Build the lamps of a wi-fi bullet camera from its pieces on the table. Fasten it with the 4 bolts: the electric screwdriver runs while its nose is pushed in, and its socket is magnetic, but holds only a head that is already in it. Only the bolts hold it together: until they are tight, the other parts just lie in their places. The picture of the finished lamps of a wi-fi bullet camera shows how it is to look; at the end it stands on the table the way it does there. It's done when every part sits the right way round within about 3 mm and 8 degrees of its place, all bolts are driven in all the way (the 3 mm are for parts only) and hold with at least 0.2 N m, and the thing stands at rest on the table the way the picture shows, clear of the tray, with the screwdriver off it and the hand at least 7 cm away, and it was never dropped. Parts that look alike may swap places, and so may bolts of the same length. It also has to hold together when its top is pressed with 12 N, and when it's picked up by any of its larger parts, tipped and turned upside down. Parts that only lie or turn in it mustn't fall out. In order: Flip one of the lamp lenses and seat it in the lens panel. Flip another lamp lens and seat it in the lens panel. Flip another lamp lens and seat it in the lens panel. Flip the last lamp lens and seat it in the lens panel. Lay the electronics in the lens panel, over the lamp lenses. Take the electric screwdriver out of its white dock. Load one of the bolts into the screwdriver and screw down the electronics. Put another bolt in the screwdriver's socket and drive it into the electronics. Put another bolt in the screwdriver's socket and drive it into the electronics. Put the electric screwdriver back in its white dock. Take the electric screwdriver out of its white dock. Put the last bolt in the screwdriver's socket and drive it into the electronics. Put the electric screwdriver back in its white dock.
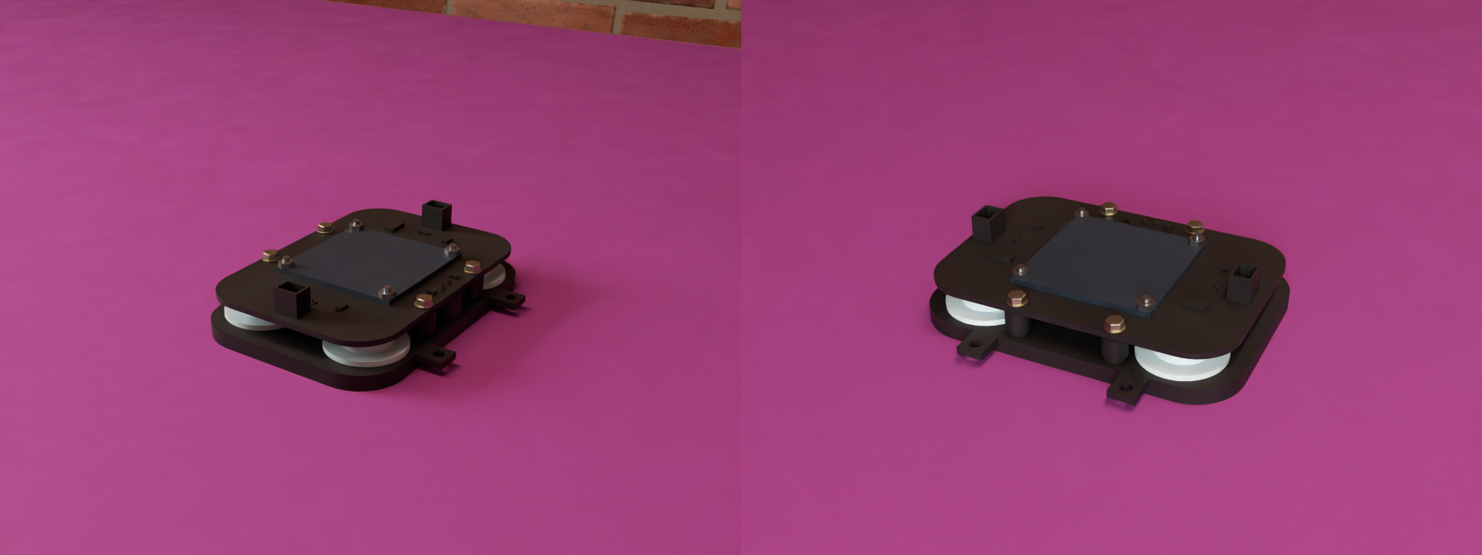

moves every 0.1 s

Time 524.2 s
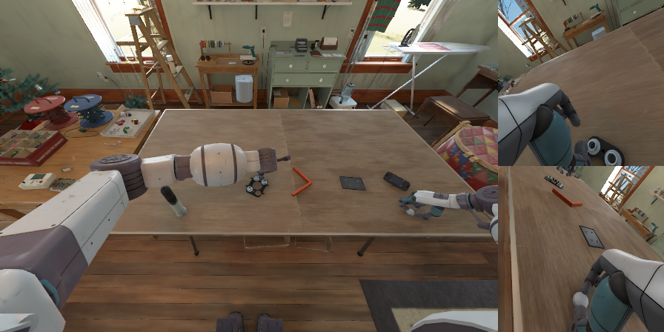C550 R689682333501600500430501571011t525534633i526577635m509554582e660597223 L512666380503600503542501409016t524468634i525416636m509445592e412595320 E500550

Rt500504498m500501497
hold
Rm500501498
Rm500501498
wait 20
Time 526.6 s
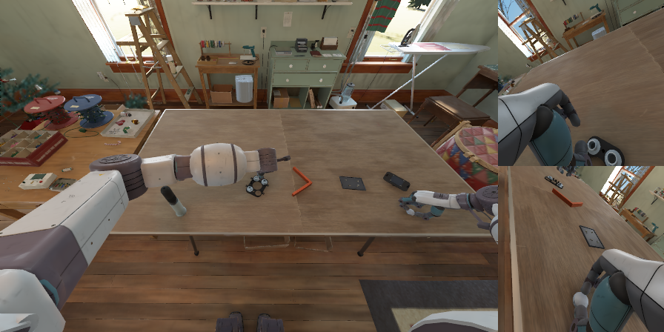C550 R689682333501600500430501571012t525535634i526577635m509556579e660597223 L512666380503600503542501409016t524468634i525416636m509445592e412595320 E500550

Rt499504498
hold
hold
Rt500502499i501496499e501497501 L500499501
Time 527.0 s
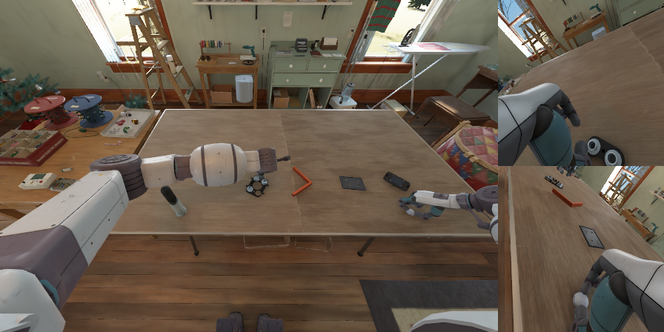C550 R689682333501600500430501571011t524535633i526577635m509556579e660597223 L512666380503600503542501409016t524468634i525416636m509445592e412595320 E500550

R500500501t500501499m500500502 L500498501500500499500
R500496501m500499504 L500495499499500496500
R499491500 L499490496498499493500e487498498
R498481501m500499503 L500480495498498489500
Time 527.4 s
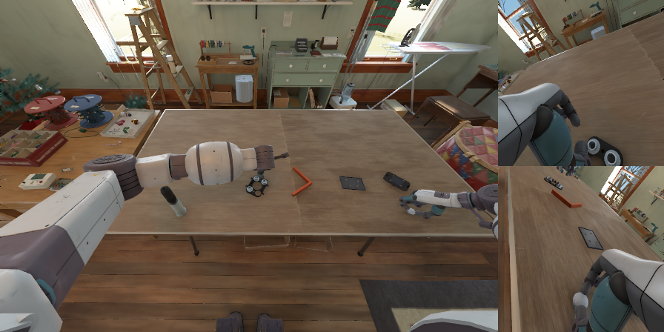C550 R689679333501600500430501571011t524535633i527577635m509555582e661595223 L512663379510599501543497410016t524468634i525416636m509445592e409594319 E500550

R495475501500500501500 L501474493497498485500
R489473502500500504500m500500501 L501472491497497483500e473498488
R479475503500500507500 L501471490496497482500
R470476505500500509500 L501471491496498481500
